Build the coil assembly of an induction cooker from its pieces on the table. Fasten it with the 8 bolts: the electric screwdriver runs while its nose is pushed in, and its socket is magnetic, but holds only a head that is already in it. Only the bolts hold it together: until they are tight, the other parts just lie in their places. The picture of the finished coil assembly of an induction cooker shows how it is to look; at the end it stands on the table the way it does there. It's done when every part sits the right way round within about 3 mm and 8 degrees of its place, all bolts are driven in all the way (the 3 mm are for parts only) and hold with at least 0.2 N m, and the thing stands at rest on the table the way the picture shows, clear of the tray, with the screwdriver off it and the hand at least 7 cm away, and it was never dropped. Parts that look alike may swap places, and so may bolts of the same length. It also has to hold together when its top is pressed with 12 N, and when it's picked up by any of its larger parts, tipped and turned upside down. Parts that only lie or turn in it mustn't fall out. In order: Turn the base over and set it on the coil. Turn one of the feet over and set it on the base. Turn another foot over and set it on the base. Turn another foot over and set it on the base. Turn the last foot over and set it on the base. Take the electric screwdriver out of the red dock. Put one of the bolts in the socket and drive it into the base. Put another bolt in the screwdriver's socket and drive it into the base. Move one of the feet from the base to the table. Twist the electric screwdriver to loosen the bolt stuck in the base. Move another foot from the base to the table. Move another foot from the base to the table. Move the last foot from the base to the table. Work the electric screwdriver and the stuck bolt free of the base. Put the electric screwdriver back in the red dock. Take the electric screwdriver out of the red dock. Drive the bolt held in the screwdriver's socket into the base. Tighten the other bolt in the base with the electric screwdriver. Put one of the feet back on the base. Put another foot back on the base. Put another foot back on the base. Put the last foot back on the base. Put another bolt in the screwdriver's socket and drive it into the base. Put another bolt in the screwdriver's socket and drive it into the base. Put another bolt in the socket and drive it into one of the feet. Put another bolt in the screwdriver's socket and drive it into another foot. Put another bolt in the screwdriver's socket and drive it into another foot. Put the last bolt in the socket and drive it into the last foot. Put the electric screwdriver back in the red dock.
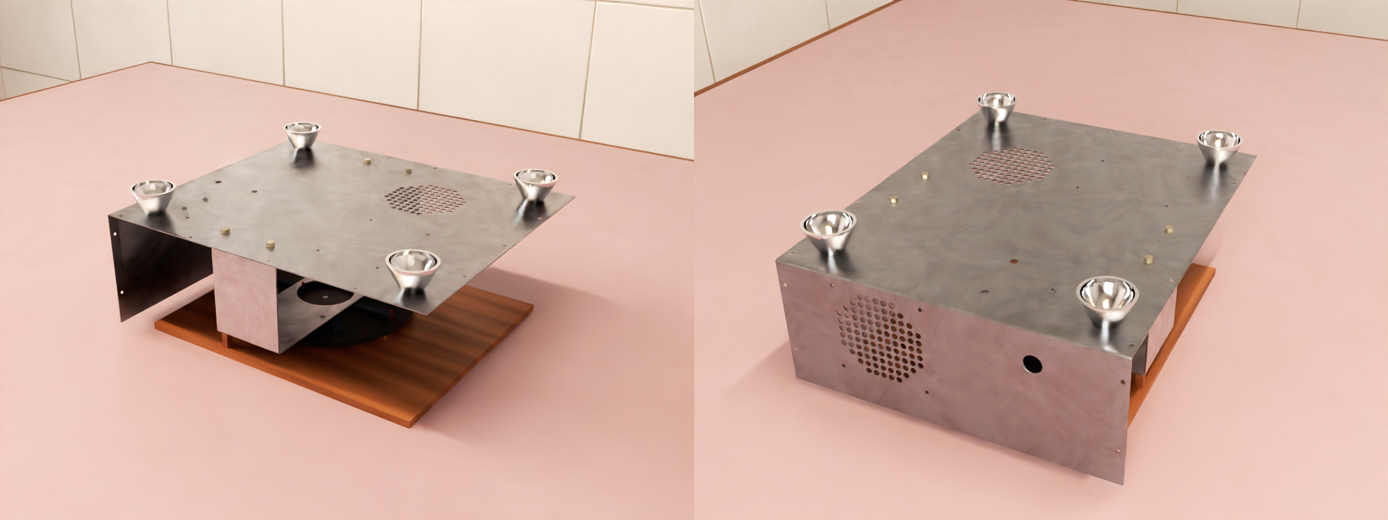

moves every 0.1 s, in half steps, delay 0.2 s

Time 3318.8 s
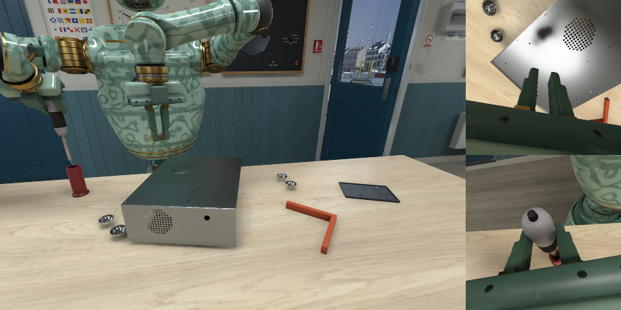C521 R374525406476564573595499531031e318482388 L458538375500600500583500556016e516465414

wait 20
R503504501
R504514500
R506530499499500503500
R504544500
R501554502
R499560503
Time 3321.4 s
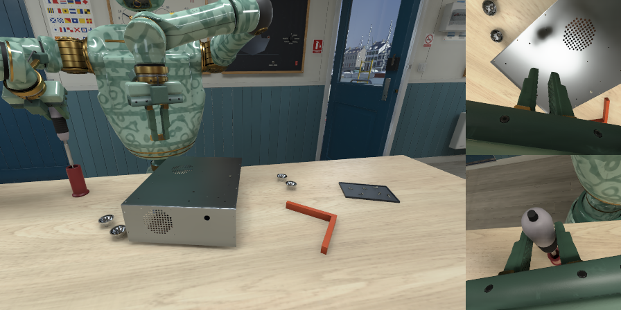C521 R375533405475564573595501531031e320485387 L458538375500600500583500556016e516465414

R501560502
R500554500
R500542500
R500528500
R501518502
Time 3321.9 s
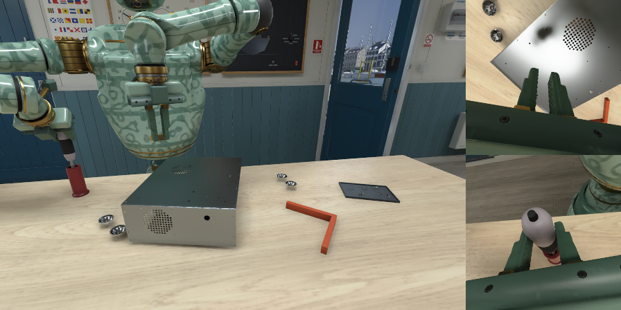C521 R375547405476564573595500531031e322492386 L458538375500600500583500556016e516465414

R501514502
R500510500
hold
hold
hold
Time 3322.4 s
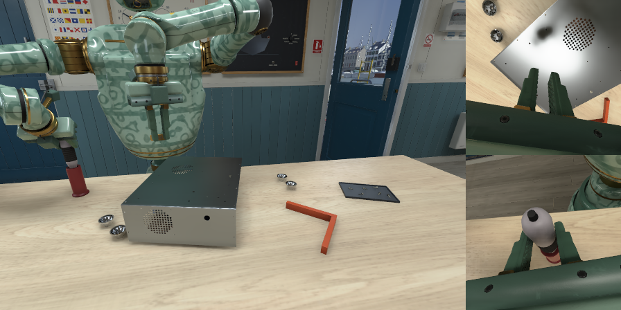C521 R375551405476564573595500531031e322494386 L458538375500600500583500556016e516465414

hold
Re499508505
hold
R499498503
hold
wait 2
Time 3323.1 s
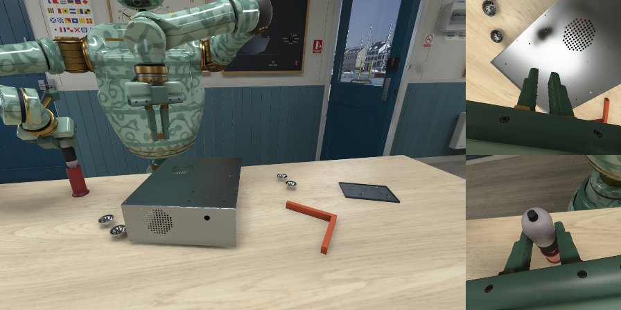C521 R375551406476564573595500531031e322495387 L458538375500600500583500556016e516465414

hold
hold
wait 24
R501500502500500500529
hold
hold
